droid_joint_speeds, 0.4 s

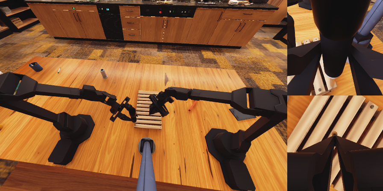R joints 66 17 97 26 53 105, 185 -10 92, -21 38 -90, 80 60 7, 2. L joints 60 -9 138 95 46 57, 113 81 166, -34 -86 -39, -93 37 0, 29. Camera -87 8 659, 58 6 -81, 11 -99 0

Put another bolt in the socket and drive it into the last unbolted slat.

[0.32, 0.06, 0.05, 0.11, -0.17, 0.32, 1.00, 0.00, 0.00, 0.00, 0.01, 0.00, -0.01, 0.64]
